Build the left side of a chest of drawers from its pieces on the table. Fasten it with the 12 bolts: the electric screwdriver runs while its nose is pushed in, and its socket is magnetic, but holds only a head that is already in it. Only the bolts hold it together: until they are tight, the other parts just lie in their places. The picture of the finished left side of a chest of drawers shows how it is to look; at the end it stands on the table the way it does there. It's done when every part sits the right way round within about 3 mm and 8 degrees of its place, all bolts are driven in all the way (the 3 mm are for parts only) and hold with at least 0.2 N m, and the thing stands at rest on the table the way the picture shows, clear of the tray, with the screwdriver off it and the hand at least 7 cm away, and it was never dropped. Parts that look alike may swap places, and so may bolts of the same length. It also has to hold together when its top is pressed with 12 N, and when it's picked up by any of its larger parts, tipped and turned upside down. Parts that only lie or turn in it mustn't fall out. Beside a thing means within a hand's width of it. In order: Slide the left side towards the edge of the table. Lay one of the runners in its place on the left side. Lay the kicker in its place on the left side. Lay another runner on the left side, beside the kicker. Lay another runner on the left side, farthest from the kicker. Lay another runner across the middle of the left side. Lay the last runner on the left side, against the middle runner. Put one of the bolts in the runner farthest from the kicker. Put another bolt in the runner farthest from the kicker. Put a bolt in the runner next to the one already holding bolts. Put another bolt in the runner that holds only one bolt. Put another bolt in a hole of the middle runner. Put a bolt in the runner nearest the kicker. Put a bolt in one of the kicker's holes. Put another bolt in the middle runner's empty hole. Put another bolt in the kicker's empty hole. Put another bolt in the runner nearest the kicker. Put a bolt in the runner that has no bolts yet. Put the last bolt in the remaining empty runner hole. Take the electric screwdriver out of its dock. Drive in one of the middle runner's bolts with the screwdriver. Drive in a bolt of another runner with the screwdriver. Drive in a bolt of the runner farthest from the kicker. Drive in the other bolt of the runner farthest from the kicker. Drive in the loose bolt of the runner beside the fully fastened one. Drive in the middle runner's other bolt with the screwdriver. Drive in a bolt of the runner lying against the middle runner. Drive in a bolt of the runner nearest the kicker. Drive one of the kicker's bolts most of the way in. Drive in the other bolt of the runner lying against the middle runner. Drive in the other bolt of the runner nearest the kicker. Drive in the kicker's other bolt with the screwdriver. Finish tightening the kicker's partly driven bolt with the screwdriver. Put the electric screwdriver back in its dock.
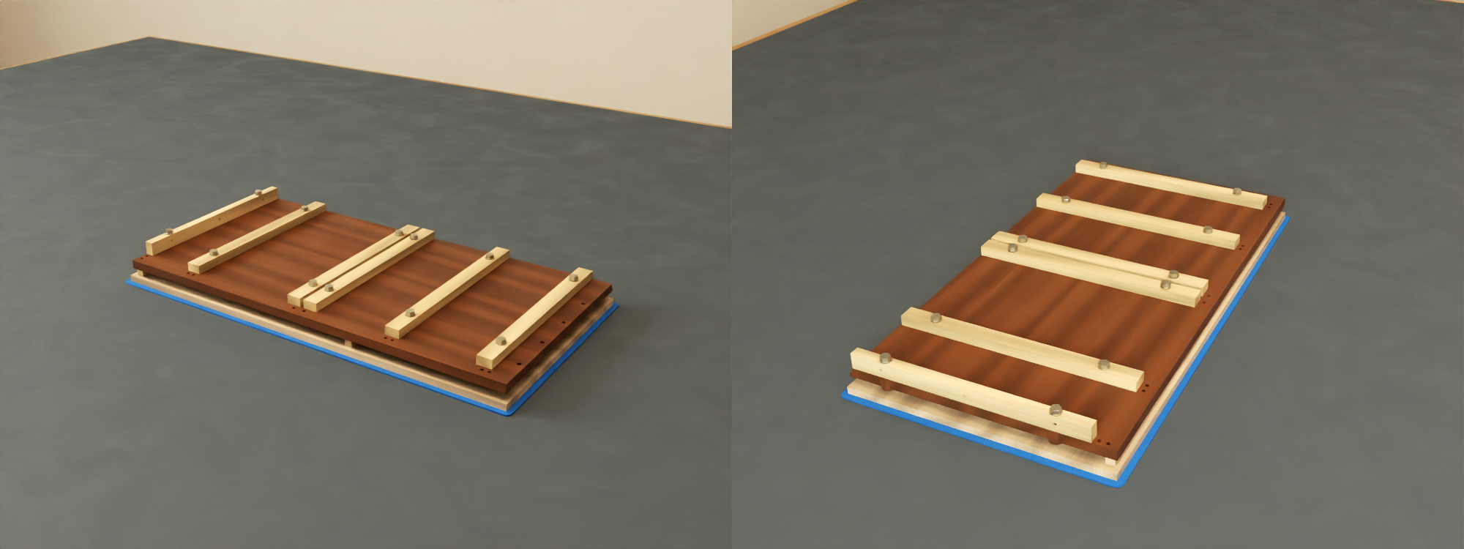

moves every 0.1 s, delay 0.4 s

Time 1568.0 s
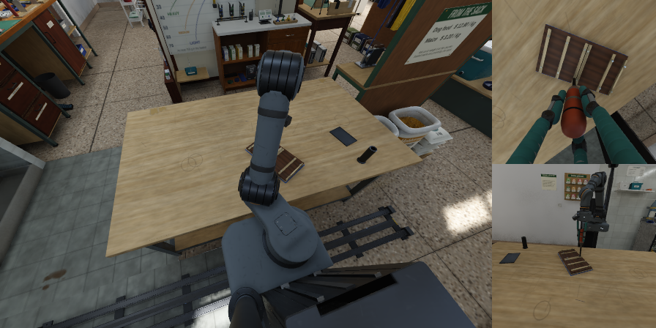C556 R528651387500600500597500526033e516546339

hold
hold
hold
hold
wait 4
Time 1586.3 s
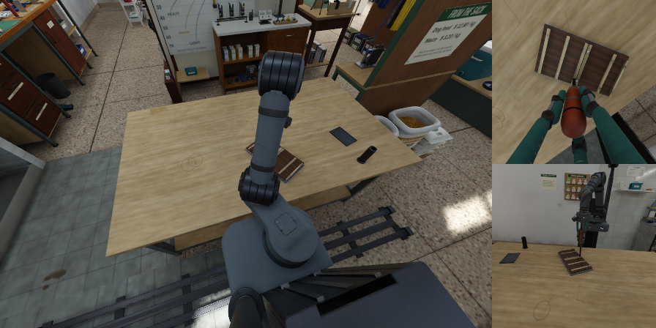C556 R528653388499600500597501526033e516547340

hold
hold
hold
hold
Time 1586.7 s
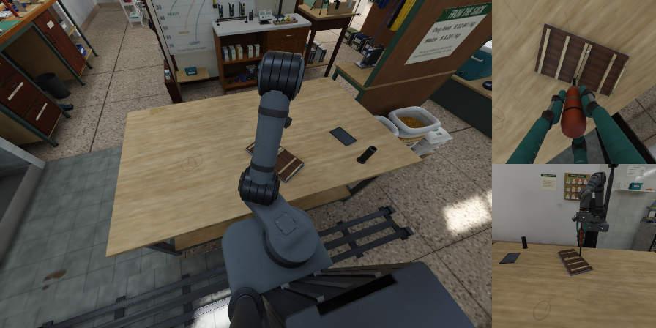C556 R528653388499600500597501526033e516547340

hold
R500504500
R500505500
hold
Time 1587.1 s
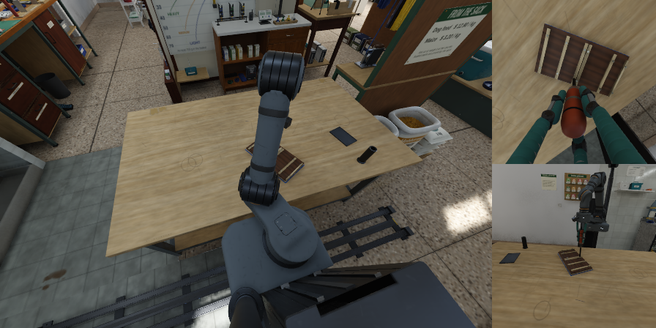C556 R528653388499600500597501526033e516547340

hold
hold
hold
hold
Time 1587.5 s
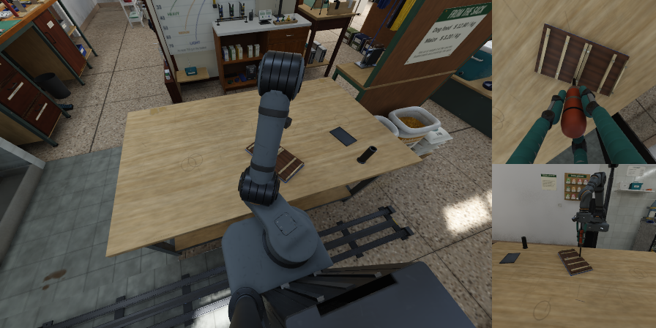C556 R528653388499600500597501526033e516547340

hold
hold
hold
hold
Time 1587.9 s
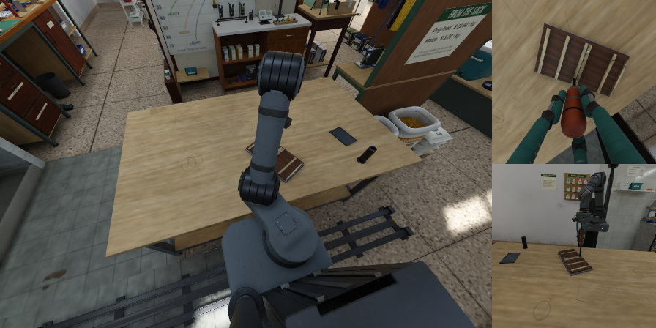C556 R528653388499600500597501526033e516547340

R500504500
hold
R500505500
hold
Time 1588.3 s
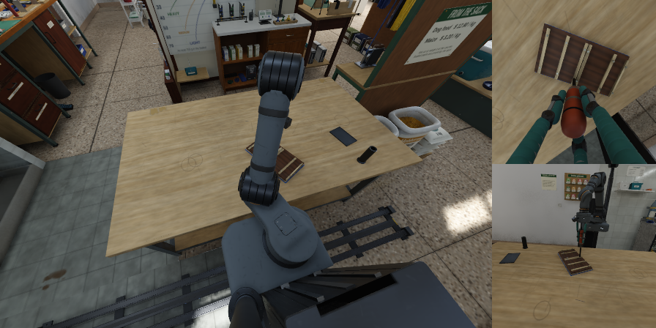C556 R528653388499600500597501526033e516547340

R500504500
hold
hold
R500504500
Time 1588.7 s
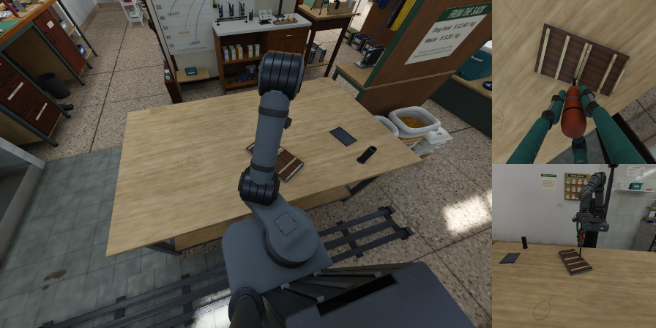C556 R528653388499600500597501526033e516547340

hold
hold
hold
R500504500
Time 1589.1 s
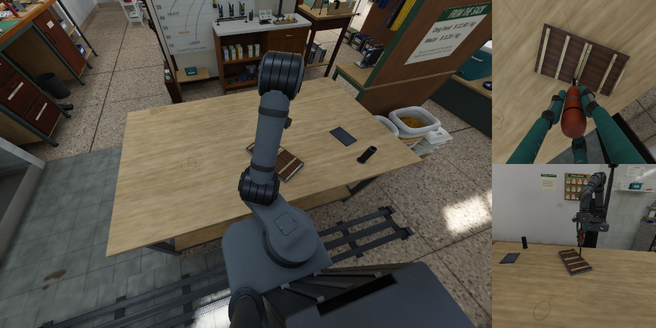C556 R528653388499600500597501526033e516547340

R500505500
hold
R500504500
hold
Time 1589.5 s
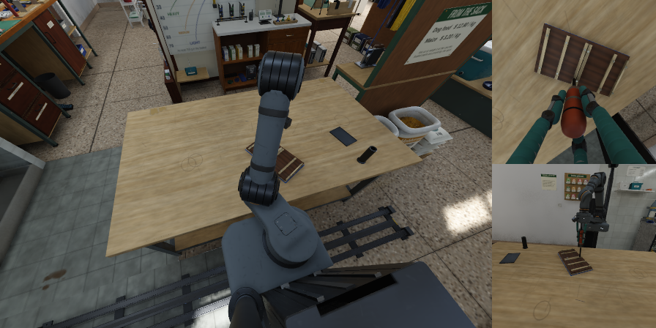C556 R528654388499600500597501526033e516547340

hold
hold
hold
hold
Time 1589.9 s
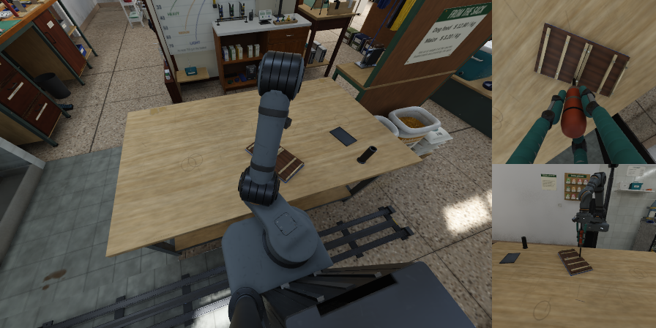C556 R528654388499600500597501526033e517547340

hold
hold
hold
hold
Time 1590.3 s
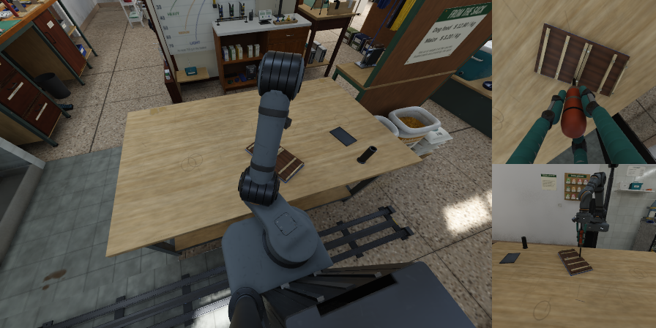C556 R528654388499600500597501526033e516547340

hold
hold
hold
hold
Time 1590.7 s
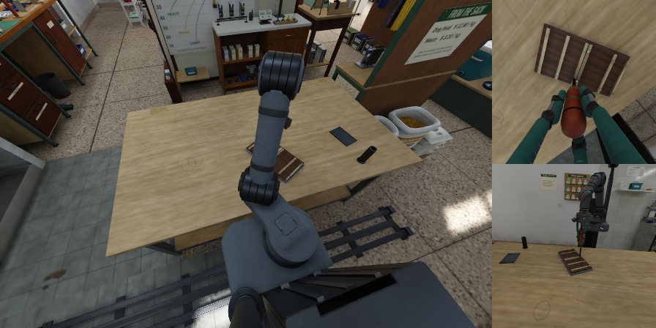C556 R528654388499600500597501526033e517547340

hold
hold
hold
hold
hold
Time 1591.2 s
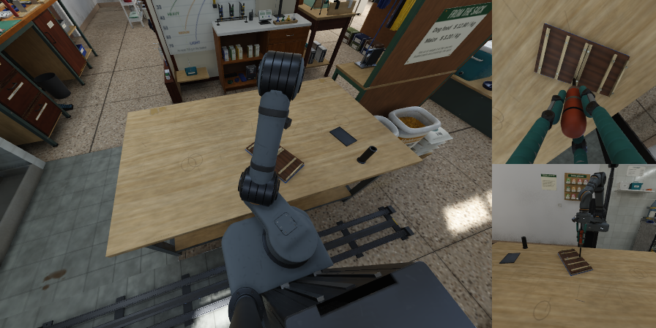C556 R528654388499600500597501526033e517547340

hold
hold
hold
hold
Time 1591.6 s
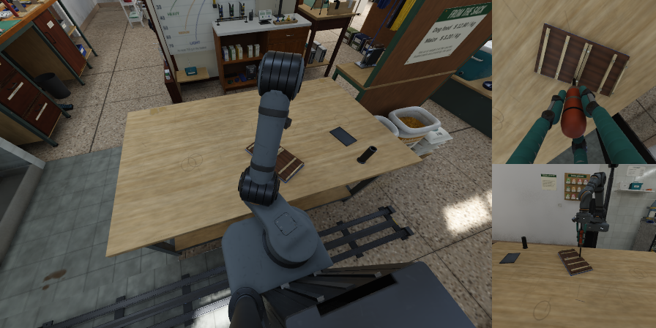C556 R528654388499600500597501526033e516547340

hold
hold
hold
hold
hold
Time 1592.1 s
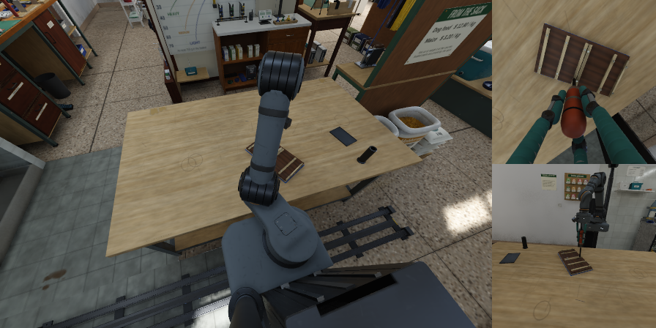C556 R528654388499600500597501526033e516547340

hold
hold
hold
hold
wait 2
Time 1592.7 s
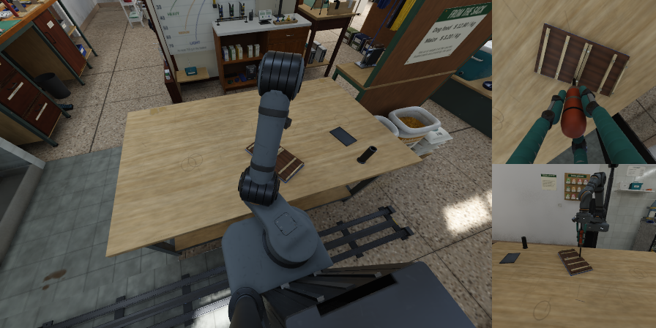C556 R528654388499600500597501526033e516547340

hold
hold
hold
hold
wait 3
